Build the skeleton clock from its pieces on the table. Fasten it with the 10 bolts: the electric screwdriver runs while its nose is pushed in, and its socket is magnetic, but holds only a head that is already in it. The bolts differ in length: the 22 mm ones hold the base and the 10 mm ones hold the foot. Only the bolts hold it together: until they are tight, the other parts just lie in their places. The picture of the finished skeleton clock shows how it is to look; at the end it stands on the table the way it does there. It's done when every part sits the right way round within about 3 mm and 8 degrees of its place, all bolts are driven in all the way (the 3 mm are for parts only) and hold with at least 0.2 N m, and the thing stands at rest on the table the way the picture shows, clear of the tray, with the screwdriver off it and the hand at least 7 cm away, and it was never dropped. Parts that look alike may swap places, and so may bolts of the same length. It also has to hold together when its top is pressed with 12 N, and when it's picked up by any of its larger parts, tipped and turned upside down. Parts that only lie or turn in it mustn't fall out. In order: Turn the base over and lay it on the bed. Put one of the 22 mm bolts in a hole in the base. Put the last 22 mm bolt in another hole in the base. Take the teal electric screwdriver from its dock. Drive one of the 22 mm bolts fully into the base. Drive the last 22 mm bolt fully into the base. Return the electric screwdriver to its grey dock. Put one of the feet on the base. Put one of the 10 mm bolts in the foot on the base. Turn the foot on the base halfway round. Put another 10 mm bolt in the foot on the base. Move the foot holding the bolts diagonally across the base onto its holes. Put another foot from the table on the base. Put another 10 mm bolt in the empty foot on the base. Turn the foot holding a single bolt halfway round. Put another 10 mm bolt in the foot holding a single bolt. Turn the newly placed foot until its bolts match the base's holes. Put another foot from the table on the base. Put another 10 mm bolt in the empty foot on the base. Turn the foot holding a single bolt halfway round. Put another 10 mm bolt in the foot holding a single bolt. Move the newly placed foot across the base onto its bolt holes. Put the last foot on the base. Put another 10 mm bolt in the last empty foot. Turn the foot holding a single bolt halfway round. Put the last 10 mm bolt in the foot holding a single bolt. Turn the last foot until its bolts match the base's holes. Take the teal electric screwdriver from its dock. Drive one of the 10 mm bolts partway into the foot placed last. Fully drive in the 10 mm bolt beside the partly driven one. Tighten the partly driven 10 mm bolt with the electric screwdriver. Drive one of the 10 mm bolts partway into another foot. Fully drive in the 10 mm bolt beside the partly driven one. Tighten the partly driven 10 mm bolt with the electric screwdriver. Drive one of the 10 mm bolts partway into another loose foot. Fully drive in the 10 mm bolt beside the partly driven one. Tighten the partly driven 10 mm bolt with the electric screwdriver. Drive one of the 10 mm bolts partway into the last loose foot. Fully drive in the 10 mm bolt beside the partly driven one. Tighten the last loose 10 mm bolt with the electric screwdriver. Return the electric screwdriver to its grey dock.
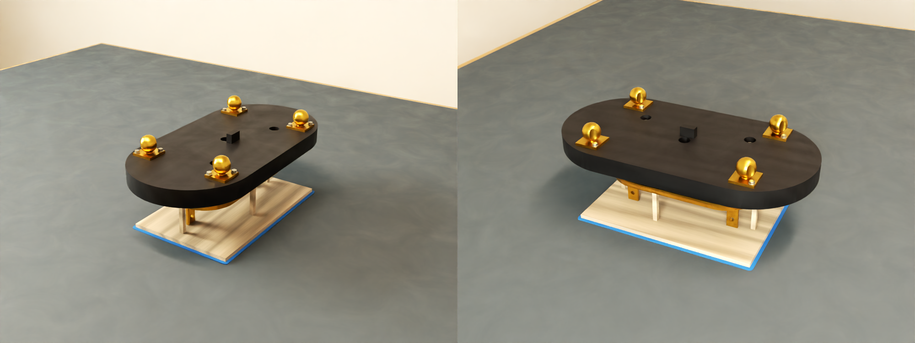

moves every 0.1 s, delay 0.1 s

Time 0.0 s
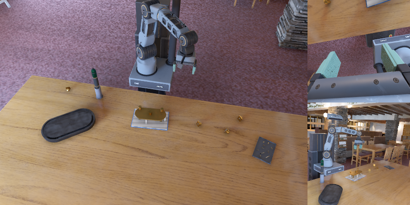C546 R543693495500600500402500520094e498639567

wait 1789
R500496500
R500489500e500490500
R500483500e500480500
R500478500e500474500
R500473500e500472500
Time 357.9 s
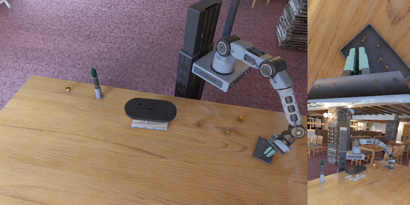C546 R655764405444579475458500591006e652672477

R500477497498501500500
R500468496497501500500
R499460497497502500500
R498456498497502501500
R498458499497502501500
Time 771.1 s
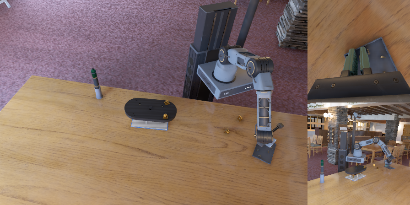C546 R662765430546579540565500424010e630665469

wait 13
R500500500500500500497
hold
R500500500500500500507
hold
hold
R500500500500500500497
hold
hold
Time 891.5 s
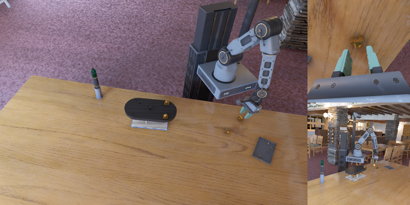C546 R642760471479597493466500594035e639631501

R498510498
R498512499
R498511500
R498507500
R499503500
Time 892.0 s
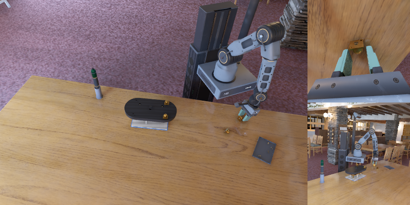C546 R641766471478597493467499594035e641635496

hold
hold
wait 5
R500502500
R499503499
R499504499500499500500
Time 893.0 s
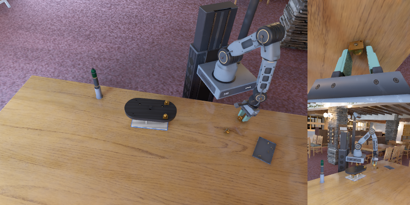C546 R641766471478597493467500594035e642636495

R499504499
R499503499
R500500500
hold
hold
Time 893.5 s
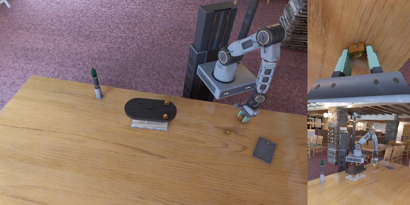C546 R641767470479597493466500594035e642637494

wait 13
R500500500500500500496
hold
hold
hold
hold
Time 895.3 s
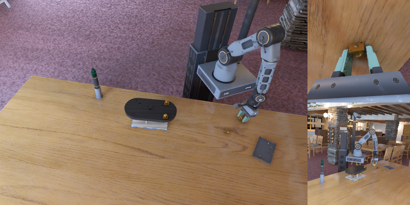C546 R641767470479597493466500594031e642637494

R500500500500500500496
hold
R500500500500500500496
hold
R500500500500500500496
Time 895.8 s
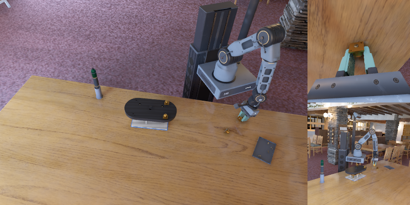C546 R641767470479597493466500594023e642637494

hold
R500500500500500500496
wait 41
R500497500
R499493500
R497486499500502500500
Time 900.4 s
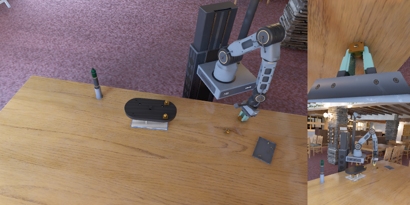C546 R641766470479597493466500594020e642636495

R493481498501505500500
R481484496504513501500
R469489494507522500500
R465490495510527498500
R466489498511529496500
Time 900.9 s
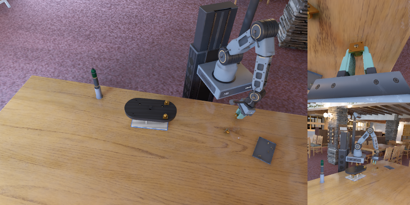C546 R630759469479598506491492599020e633632498

R471487498511530492500
R477486496510529488500
R481486493507528484500
R484486489504527481500
R484486484500525480500
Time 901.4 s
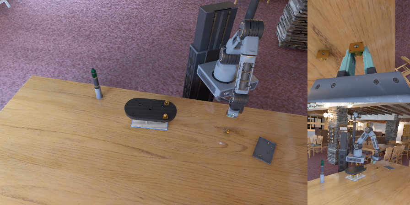C546 R616751466512596527540470587020e617631497

R482486478496525479500
R478487473492525480500
R472487470488524481500
R464488468485524483500
R457489469484524486500
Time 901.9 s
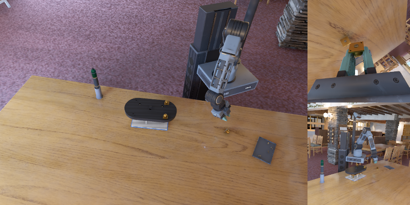C546 R603744452555584497563461567020e601633498

R453491473484524489500
R450492477483523492500
R448492482483521494500
R448489486484520496500
R446486490484519498500
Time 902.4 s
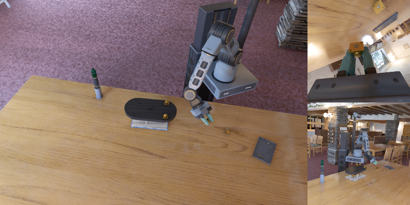C546 R576738440557565449581467548020e585638502

R447484493485518500500
R446482497485518502500
R448482502486517503500
R447482506487517503500
R447482508487517504500
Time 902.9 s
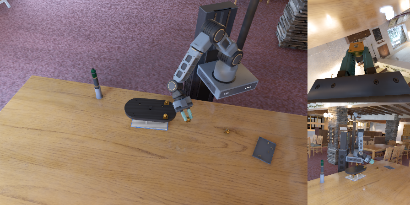C546 R545729438532546417595480525020e576640509

R448484512488516505500
R448486517489516505500
R449490521490516505500
R451495524490517504500
R452501527490517504500
